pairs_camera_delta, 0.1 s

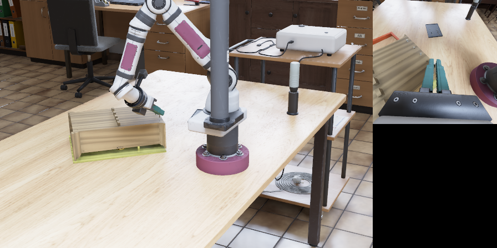R -91 -41 1864, 42 26 87, 86 20 -48, 6. Camera 1517, -2 -93 -35

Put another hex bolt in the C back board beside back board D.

position x=-4 y=-4 z=+16 rotation rx=+0.1 ry=-0.1 rz=+0.0 grip=-6
